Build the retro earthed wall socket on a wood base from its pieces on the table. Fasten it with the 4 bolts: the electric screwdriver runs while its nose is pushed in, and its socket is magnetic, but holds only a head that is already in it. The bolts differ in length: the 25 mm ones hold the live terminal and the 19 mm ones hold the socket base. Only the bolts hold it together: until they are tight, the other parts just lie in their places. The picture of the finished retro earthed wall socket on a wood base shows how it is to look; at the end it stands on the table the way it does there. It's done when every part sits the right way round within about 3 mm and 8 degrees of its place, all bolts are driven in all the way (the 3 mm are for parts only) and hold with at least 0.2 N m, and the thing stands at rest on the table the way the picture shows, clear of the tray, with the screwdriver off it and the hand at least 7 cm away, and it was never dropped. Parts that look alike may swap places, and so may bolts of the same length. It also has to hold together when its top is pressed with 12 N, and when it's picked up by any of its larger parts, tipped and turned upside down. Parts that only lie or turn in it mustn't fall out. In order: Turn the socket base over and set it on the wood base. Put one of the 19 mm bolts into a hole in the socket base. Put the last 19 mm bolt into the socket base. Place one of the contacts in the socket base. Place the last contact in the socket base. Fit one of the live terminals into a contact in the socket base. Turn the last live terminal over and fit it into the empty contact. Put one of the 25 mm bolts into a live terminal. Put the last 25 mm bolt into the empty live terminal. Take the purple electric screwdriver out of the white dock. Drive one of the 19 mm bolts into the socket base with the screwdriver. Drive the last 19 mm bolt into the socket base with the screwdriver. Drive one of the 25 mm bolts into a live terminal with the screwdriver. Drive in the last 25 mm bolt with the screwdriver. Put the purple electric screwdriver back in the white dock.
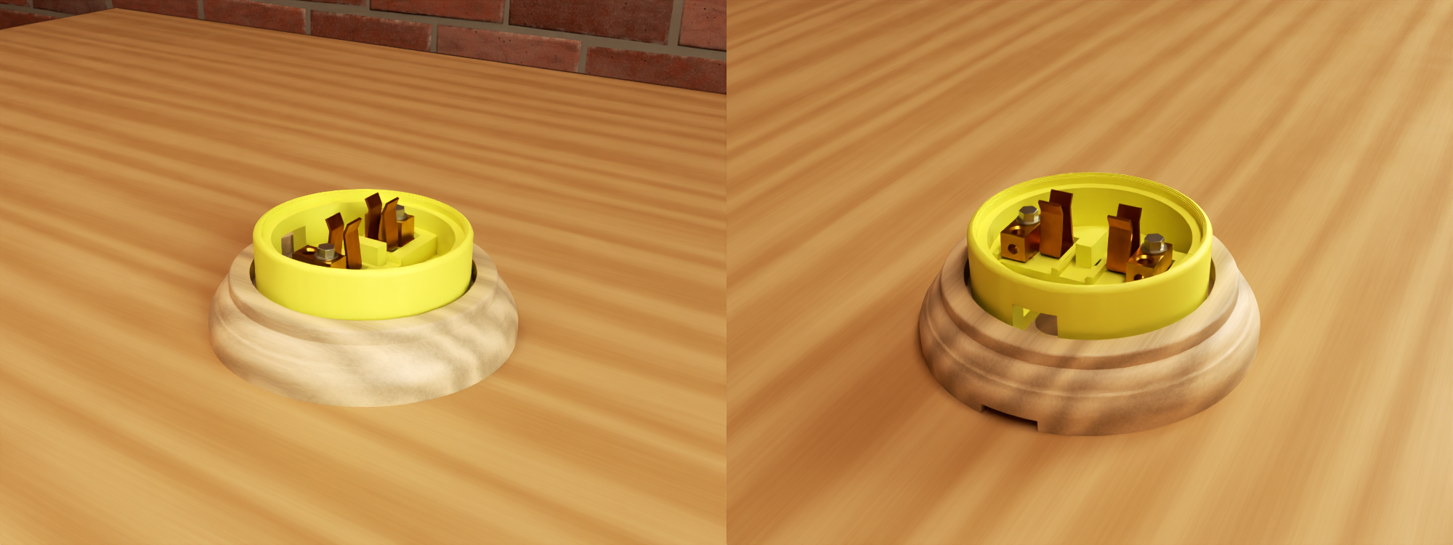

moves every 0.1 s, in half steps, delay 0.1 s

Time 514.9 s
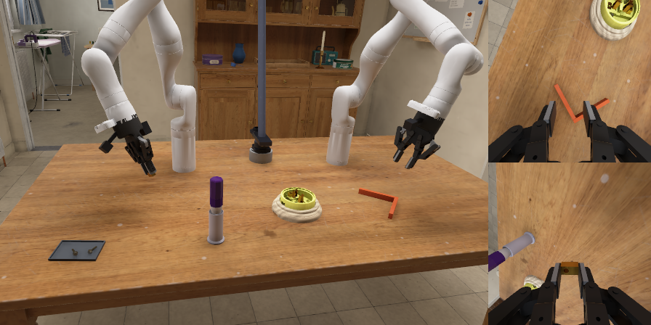C523 R441603480549586486439546565023e433474532 L622596494466594497447484583036e629479560

R602468482487480473500 L489498496504494509500
R602470482485480473500 L474496489513490519500
R603470484485480473500 L455492479520486533500
R601470485487480473500 L440490474528480544503
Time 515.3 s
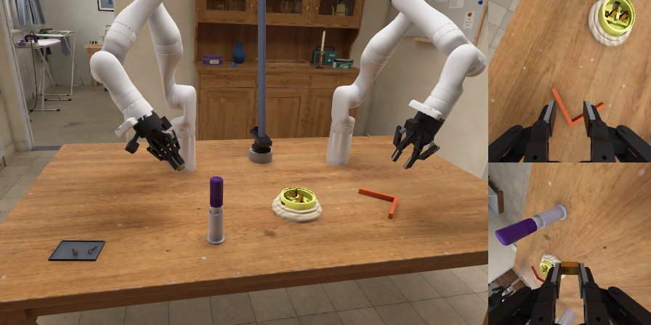C523 R460597477564576487440560552023e433475530 L618595492458591500445474579036e633482554

R603470484487480473500 L431488468534476554500
R606470480487480473500 L422488464535474558500
R606472480487480473500 L420486462537472560496
R606472480485480473500 L420484462536472562495
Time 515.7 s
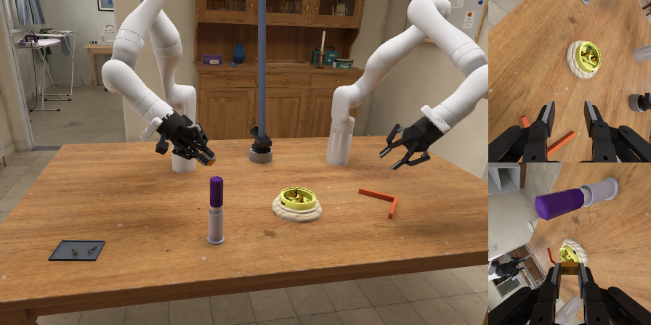C523 R484589473580559492447577535023e433478524 L601592484423563509451433556039e645497539

R606476480485480473500 L422484462536472562500
R606478480487480473500 L422484462536472562505
R604480480487482473500 L422484460537470560500e538586453
R607480483487480473500 L424486460537470560500
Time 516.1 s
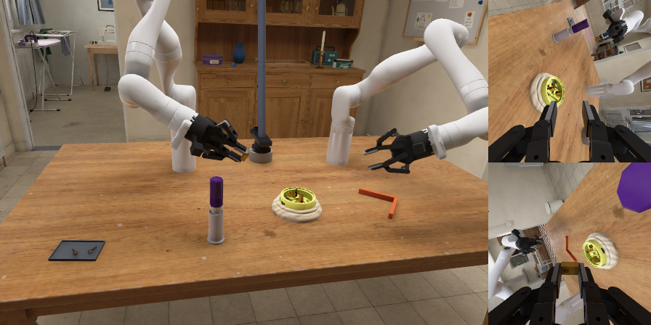C523 R504585470589545499456587522023e434485512 L587589477404529505474408530034e654514528

R607484483487480473500 L420486460535472558500
R606486482487480473500 L420486462532474553500
R599490483487482473500 L421484468524480542500
R587492485488484477500 L423488476517486528500
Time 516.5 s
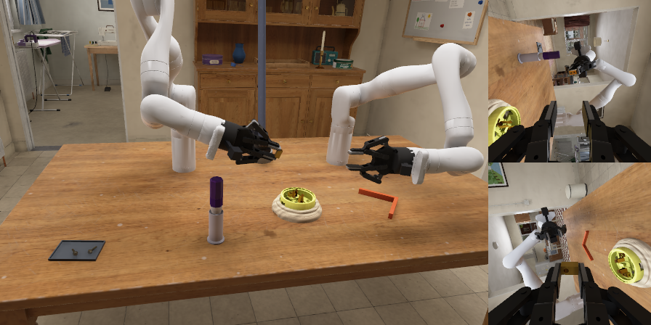C523 R526581466596528509472596507023e439495499 L571585468401491489509400505034e657530521

R564496488491488484500 L426486481509490516500
R540496494494494489500 L431488486
R519500498 L447490491502498502500
R506500499500500498500 L462492496
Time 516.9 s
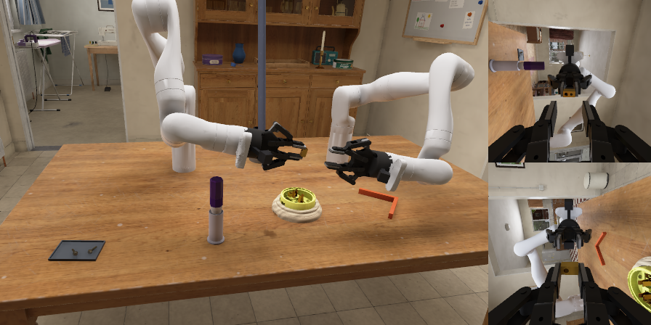C523 R538580464597518515482598500023e442501492 L556583464403482484518402500034e652532517

L482496498
hold
hold
hold
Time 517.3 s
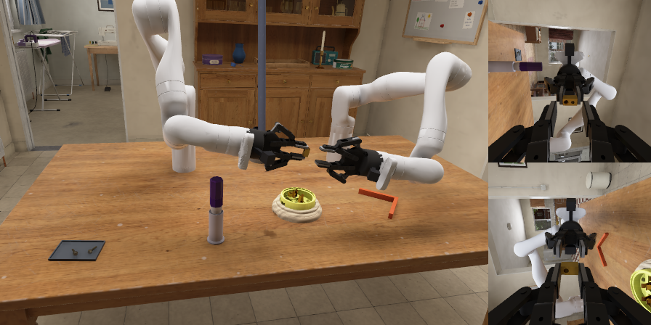C523 R538580464597518515482598500023e442501492 L553582464403482483519402499034e651532516

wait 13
L490498498
L478494498498500502500
L470492496
L475496495
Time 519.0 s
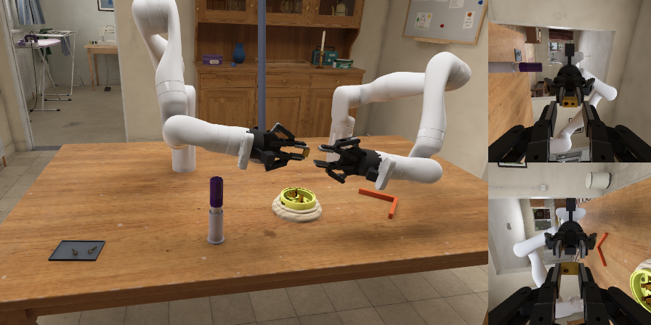C523 R538580464597518516482598500023e442501492 L549581463403481483519402500034e650532515

L482496496
L486496499
hold
L496498499
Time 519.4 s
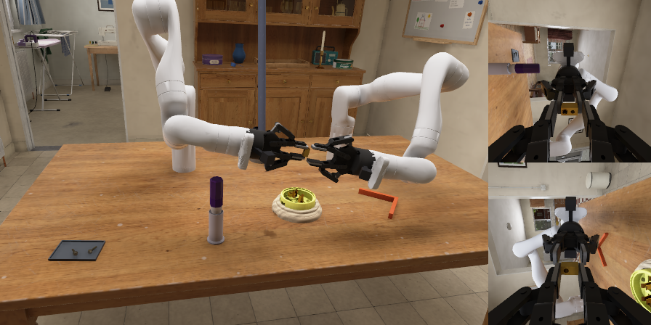C523 R538580464597518515482598500023e442501492 L546581463403481484519402500034e648532514

hold
L498500500
hold
hold
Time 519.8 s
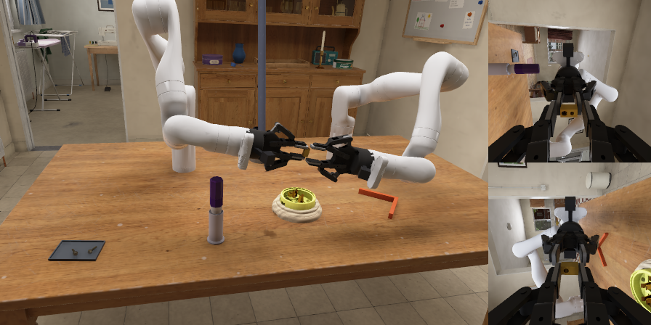C523 R538580464597518515482598500023e442501492 L546581463403481483519402500034e648532514

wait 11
L498500500500500500466
hold
hold
hold
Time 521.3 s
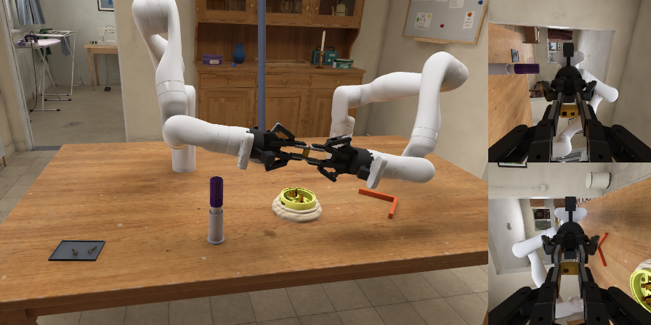C523 R538580464597517515482598500023e441501492 L546581463403481483519402500022e648532514

hold
hold
hold
hold
L500500500
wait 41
R500500500500500500515
R500500500500500500511
hold
hold
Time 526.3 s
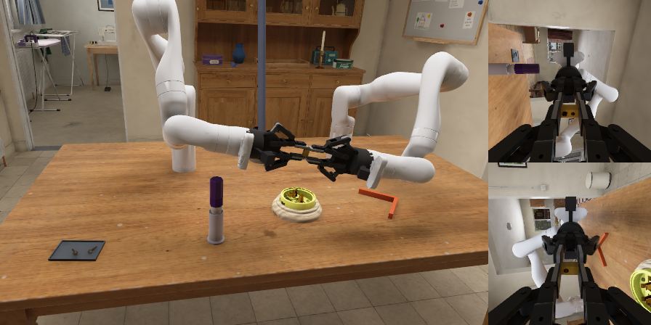C523 R538580464597518515482598500033e442501492 L546581463403481483519402500022e648532514

hold
hold
hold
R490500498
R476498497
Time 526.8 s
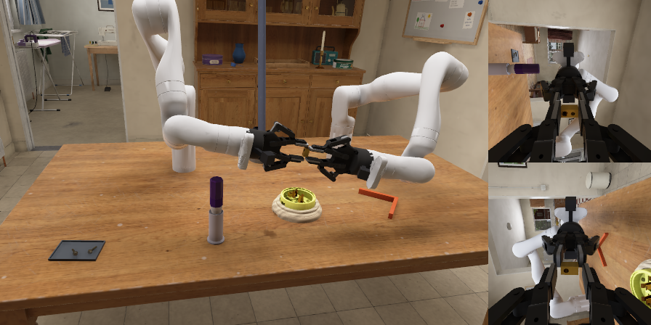C523 R538580464597518516482598500034e441501492 L546581463403481483519402500022e648532514

R455494491500500502500 L502502502495504495500
R441490490500498502503e482490511 L501508506488510489500
R425488485496496509503 L500512512477520481500
R412488482490492518495 L498518520467530473500
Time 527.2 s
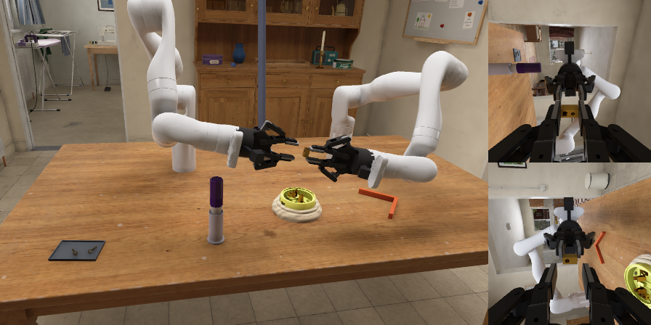C523 R526578462596521516479598499037e437499495 L546582464401487492512401508022e645531514

R401484476487490526500 L499520524456536467500
R394490477488488530491 L501526527450542464500
R391494476486488530500 L500528529448546463500e433472491
R390500480486488530500 L500528529448546465500
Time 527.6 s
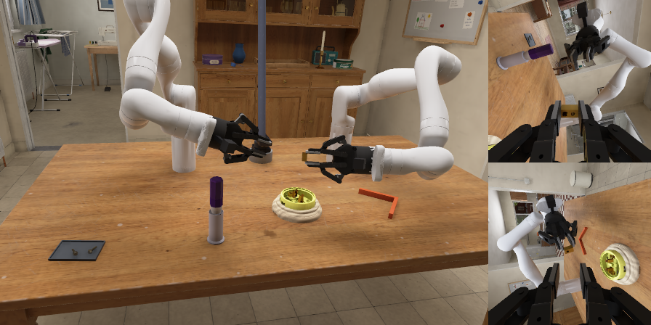C523 R507576458590538520463592489028e433493501 L545587469402510517497407536022e635525512

R390508480485488532500 L498526528445548467500
R392514478485488532496 L499528526445550469500
R391520474487490532500 L501526525446552473500
R391522474488490530500 L501528525448554473500
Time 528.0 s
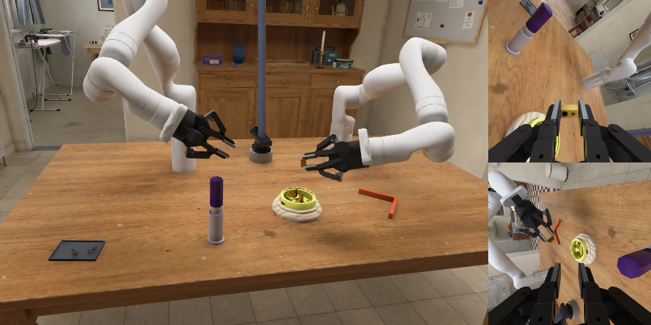C523 R484578454578559521446581477024e431491504 L546593475417542538496429570022e622520512

R393524476488488530500 L501528525448554475500
R393528476486488530496 L501526527447556477500
R398530478486488530500 L505526524449556480500
R397532475486488530500 L504524523451558480500
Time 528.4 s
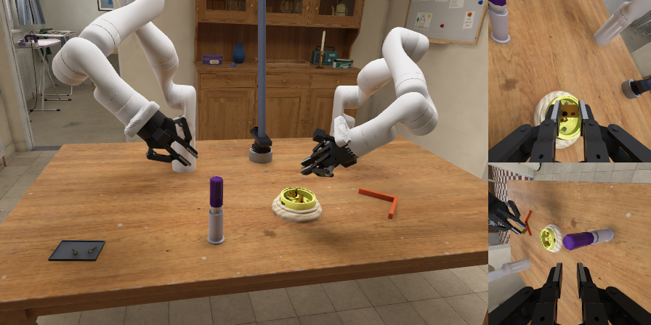C523 R462583449563575520433565465020e429492503 L546599481443569544519459589022e609512516

R397536475488490530500 L504524521451558480500
R395538475488490530496e504508491 L501524525451558480500
R399540476488490530500 L504524523453560480500
R401542474486490530500 L504524521453562480500
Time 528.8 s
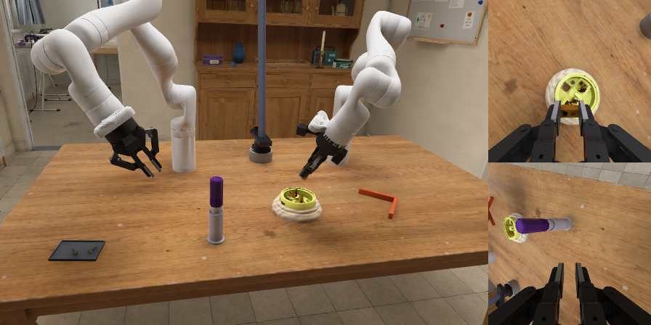C523 R437591443542590515423544454016e428494501 L547605486474591532557488581022e599500525

R403548476486490530500 L502524519455560481500
R404552479486490530496 L500524520457560481500
R406556481488490528500 L500534520463552482500
R406558479488490528500 L501552516470540488500
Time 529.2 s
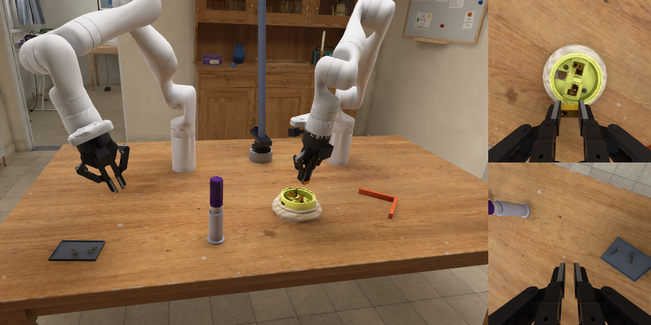C523 R420600439525596510420526446012e427496499 L548610489494599512583498555022e591491537

R406562479488490528500 L502558513483524493500e471496513
R413562478487490526500 L501546506493510496500
R424564481489492522500 L500528502
R444572485493496517503 L500514502
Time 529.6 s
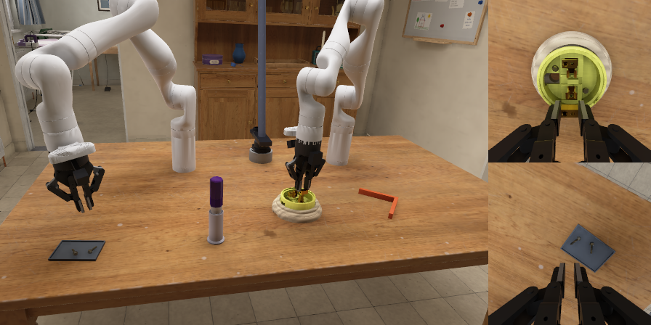C523 R400613435506600503421507439012e426500496 L548621491500600501591499542022e587491537

R469568490494496511503
R486552497497498505503
R498528500497500504494
hold
